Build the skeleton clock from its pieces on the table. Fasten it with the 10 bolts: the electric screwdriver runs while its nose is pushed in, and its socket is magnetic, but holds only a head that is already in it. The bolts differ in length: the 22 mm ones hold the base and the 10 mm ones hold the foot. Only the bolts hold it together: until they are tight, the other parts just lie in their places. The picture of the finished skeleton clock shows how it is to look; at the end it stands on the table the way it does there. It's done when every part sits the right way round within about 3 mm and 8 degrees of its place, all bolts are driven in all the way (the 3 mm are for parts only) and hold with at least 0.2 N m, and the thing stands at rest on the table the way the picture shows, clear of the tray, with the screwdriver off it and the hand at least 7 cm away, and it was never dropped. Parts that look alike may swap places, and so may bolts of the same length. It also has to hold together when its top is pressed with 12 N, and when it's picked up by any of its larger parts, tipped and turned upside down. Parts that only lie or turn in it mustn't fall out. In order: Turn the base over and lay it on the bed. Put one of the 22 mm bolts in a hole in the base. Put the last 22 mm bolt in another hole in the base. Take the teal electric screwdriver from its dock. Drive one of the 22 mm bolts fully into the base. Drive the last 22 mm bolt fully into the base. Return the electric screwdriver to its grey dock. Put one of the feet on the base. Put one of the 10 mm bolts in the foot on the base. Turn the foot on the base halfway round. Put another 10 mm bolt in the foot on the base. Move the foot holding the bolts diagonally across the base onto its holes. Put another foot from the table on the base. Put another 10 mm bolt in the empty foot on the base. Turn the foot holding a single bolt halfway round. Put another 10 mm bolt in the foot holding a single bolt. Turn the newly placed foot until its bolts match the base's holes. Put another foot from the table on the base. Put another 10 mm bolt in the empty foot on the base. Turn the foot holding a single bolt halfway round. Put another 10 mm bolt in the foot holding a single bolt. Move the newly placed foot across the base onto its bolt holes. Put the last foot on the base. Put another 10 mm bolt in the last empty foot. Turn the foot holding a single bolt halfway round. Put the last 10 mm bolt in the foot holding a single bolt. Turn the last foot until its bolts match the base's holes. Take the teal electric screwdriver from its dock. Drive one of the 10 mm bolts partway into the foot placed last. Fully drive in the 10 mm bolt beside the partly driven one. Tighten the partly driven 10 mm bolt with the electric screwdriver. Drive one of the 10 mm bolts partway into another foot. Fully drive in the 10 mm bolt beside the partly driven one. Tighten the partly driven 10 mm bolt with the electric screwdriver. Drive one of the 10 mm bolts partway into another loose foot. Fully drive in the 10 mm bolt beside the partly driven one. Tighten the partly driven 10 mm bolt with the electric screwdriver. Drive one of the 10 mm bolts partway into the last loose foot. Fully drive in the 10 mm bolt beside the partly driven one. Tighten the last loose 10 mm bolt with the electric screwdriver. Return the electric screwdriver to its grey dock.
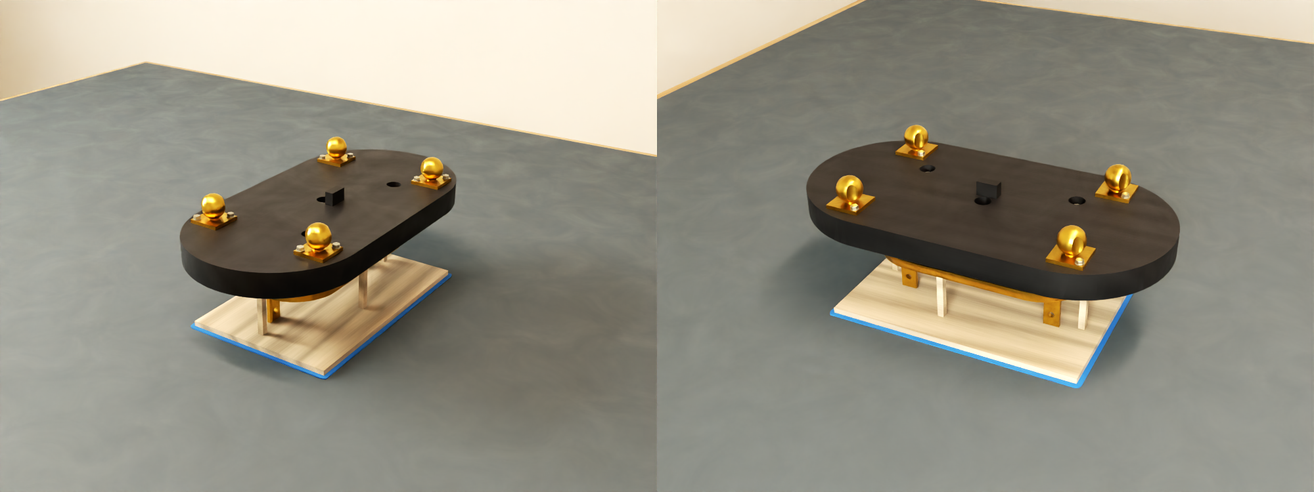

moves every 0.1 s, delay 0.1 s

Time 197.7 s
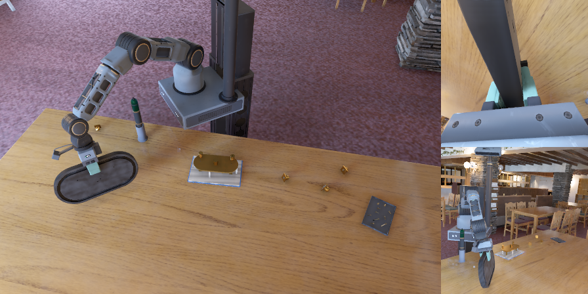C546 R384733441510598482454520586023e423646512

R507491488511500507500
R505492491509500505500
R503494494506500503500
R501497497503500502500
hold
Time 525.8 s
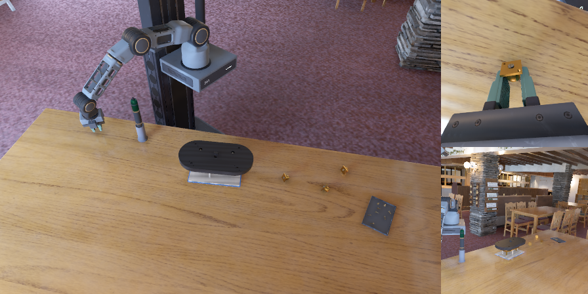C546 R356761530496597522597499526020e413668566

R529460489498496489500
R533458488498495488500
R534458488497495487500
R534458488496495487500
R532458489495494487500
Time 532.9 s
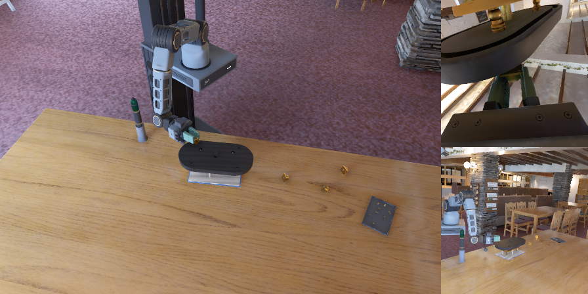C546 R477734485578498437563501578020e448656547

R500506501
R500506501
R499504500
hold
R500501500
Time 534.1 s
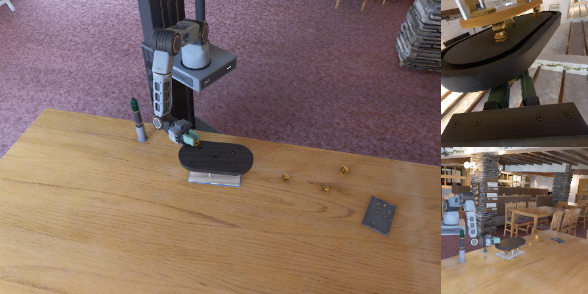C546 R477737485578498437563500578020e448659546

hold
R500501500
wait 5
R500501500501500500514
R500501500501500500512
R500501500500500500500
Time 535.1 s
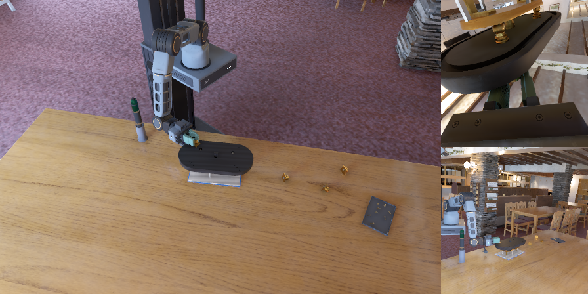C546 R477737485578498437563500578020e448659546

hold
hold
hold
hold
R498499502
R494497506
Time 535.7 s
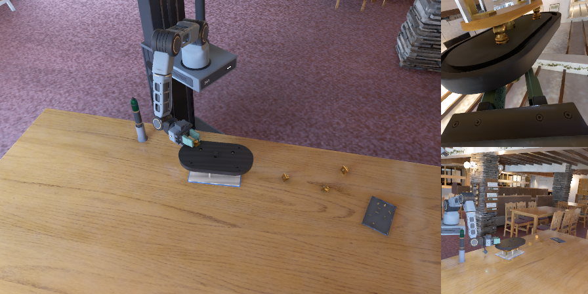C546 R477738485578498437563500578032e448660546

R491496508
R490496508
R493497505
R497498502
hold
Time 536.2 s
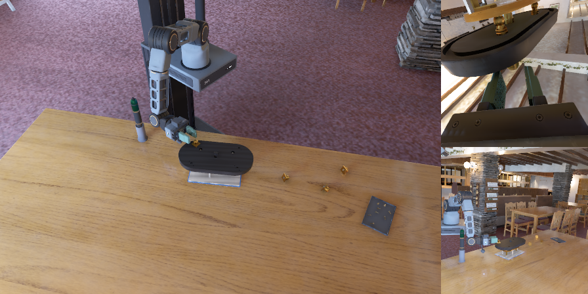C546 R473736489578498437563500578032e445657548

hold
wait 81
R500498500
R500494499499500501500
R499486498498500502500
R498474497497501502500
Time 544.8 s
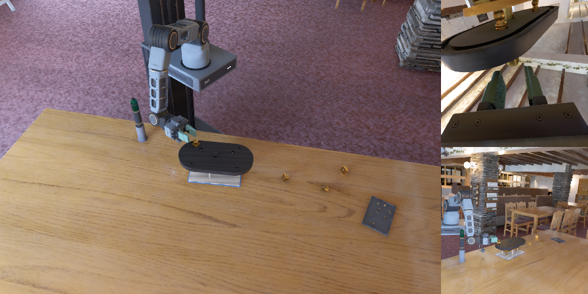C546 R472734488578498437563501578032e445656548

R498464496495501503500
R499458497494500504500
R499454498494500505500
R500453500494501505500
R500454500493501505500
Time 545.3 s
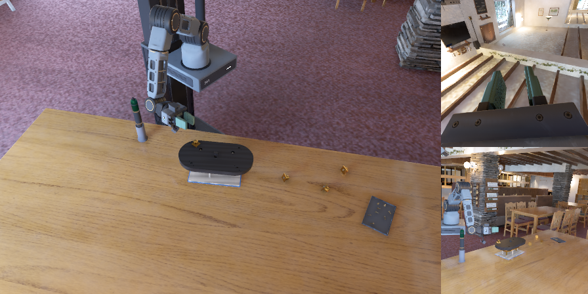C546 R471712487577498436563514576032e447641556

R499454498492501506500
R498457497492502506500
R498464499493501504500
R499481500496500502500
R501507502501500499500
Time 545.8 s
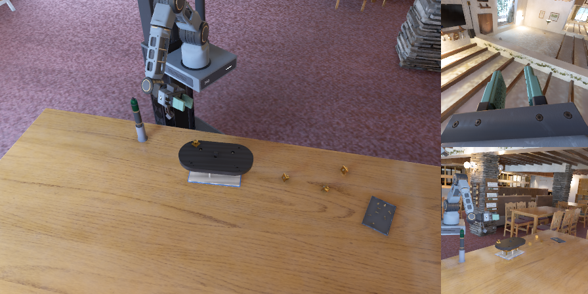C546 R471689486576496435563530572032e452626568

R502524504505499496500
R502522504505499496500
R501513503503500498500
R501505502501500499500
hold
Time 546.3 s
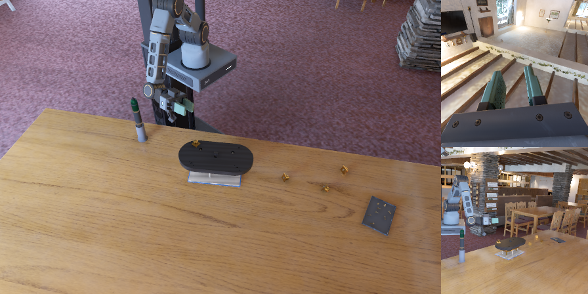C546 R472698488576497435564523574032e451629565

hold
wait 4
R501500500 B500500504
R506500501500498500500 B500500516
R517500502500496500500 B500500534
R528500504500495500500 B500500550
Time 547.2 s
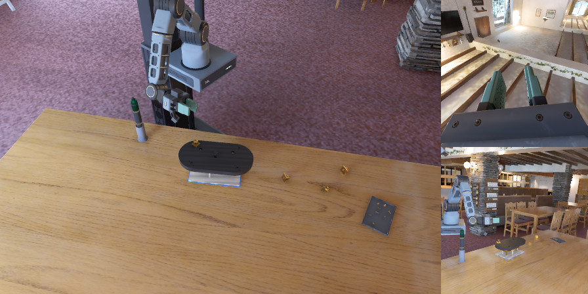C546 R478698489579497439560522577032e452629565

R532500507500494500500 B500500560
R524500507500495500500 B500500561
R511500504500497500500 B500500556
R500500500500500500500 B500500546
R489500495500502500500 B500500531
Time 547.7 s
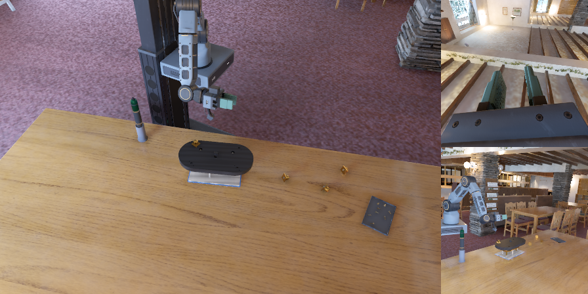C546 R518698500594497465535522591032e471629564

R478500490500505500500 B500500513
R471500487500506500500 B503500501
R475500489500505500500 B509500498
R486500493500504500500 B516500498
R495500496 B523500499
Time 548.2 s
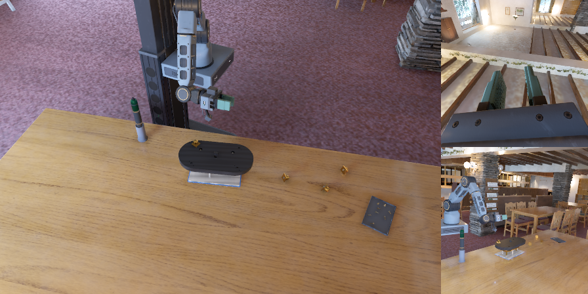C546 R513698497592497461539522589032e471629564

B529500500
R501501500 B534500500
B540500500
B545500500
B550500500
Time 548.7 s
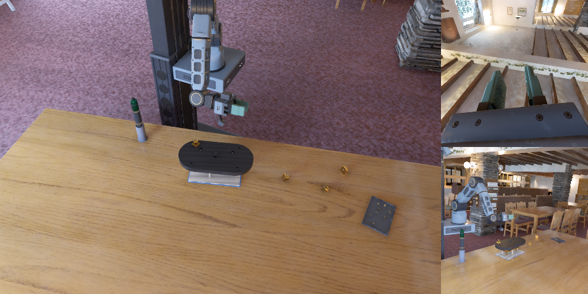C546 R529698488591497459540522589032e485629557

B556500500
B559500500
B561500500
B566500500
B569500500
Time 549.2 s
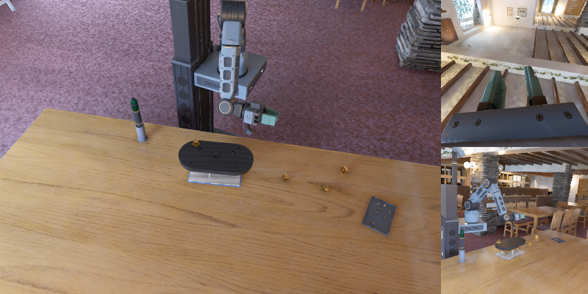C546 R558698475591497459540522589032e513629544

B571500500
B570500500
B570500500
B571500500
B572500500
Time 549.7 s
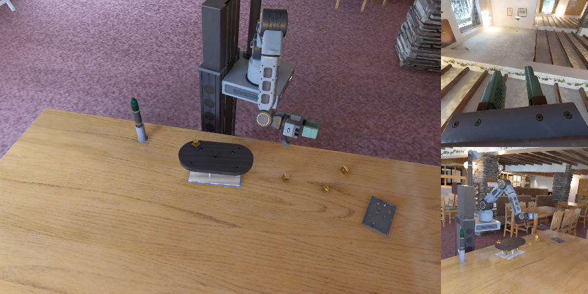C546 R593698458591497459540522589032e548629527

B569500500
B566500500
B566500500
B562500500
B558500500
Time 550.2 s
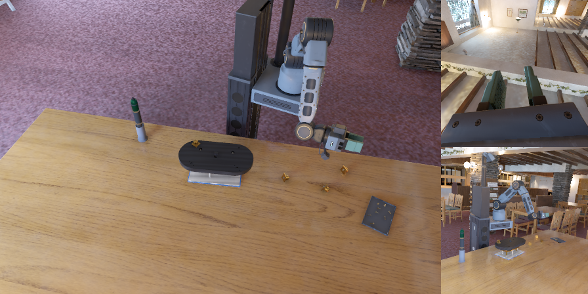C546 R628698442591497459540522589032e583629511

B555500500
B550500500
B546500500
B540500500
B534500500
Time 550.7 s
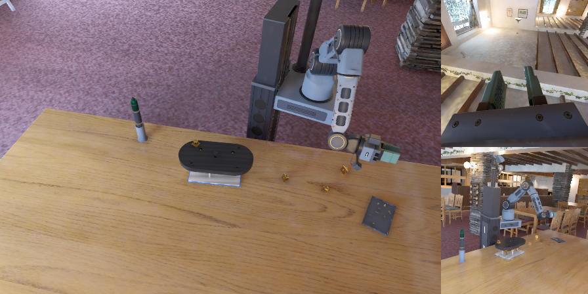C546 R654698430591497459540522589032e610629498

B528500500
B522500500
B515500500
B509500500
B503500499
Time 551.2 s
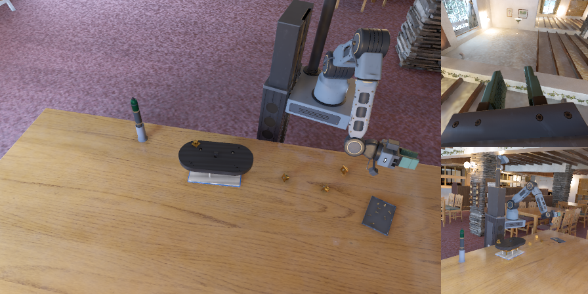C546 R665698424591497459540522589032e623629492

R497500499 B500500493
R492500497500502500500 B499500482
R484500494500504500500 B500500469
R479500493500504500500 B500500458
R478500494500504500500 B500500449
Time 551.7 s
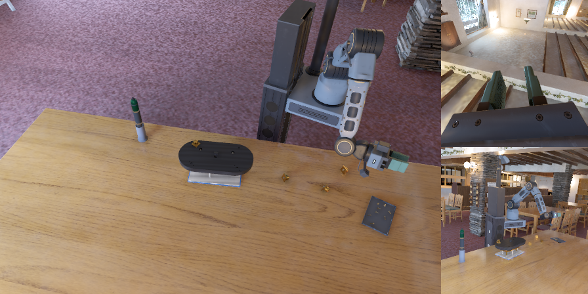C546 R652698420587497450549522584032e619629492

R479500495500505500500 B500500441
R481500497500504500500 B500500434
R484500498500503500500 B500500430
R486499499500503500500 B500500425
R491499500500502500500 B500500424
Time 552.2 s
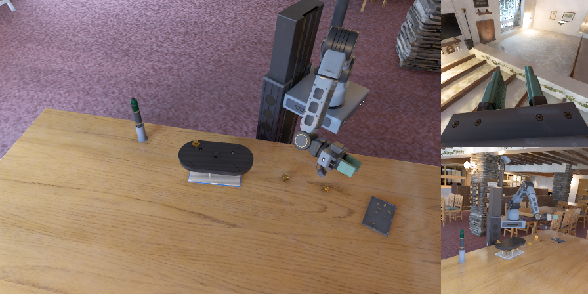C546 R607698415567497426573522564032e600630494

R494500501500502500500 B500500424
B500500424
R500500500 B500500428
R504499499500499500500 B500500432
R508500497500498500500 B500500440
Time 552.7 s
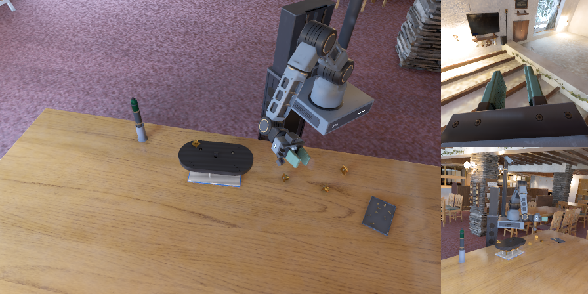C546 R566698423541497409589522539032e583630501

R511500495500497500500 B500500447
R514500494500497500500 B500500458
R517500493500497500500 B500500468
R519500491500496500500 B500500479
R520500490500495500500 B500500489
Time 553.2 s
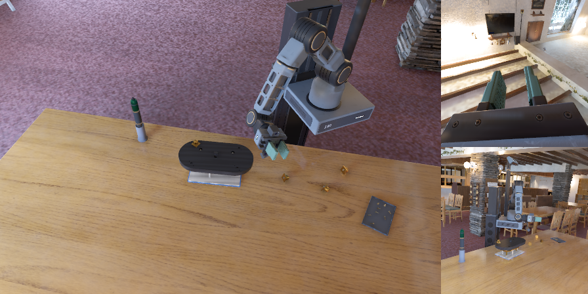C546 R552698430530497405593522529032e575630506

R521500491500495500500
R518500493500496500500
R511500495500497500500
R506500497
R503500499
